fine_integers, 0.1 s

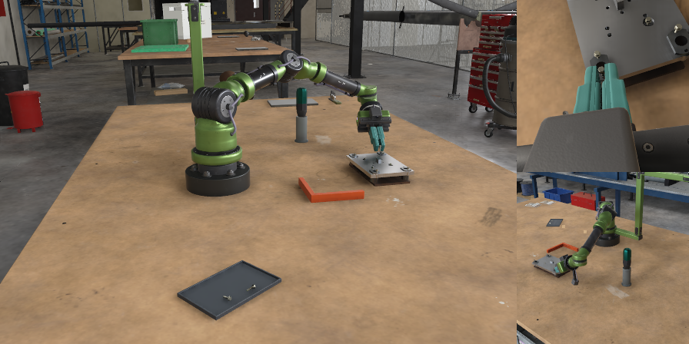R 486 104 812, -11 -82 -57, -99 13 0, 6. Camera -70 -1216 1199, 14 94 -32, 99 -15 -2
48564,10377,81191,15081,-17283,7952,602

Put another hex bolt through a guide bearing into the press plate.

48565,10375,81024,15081,-17282,7953,376
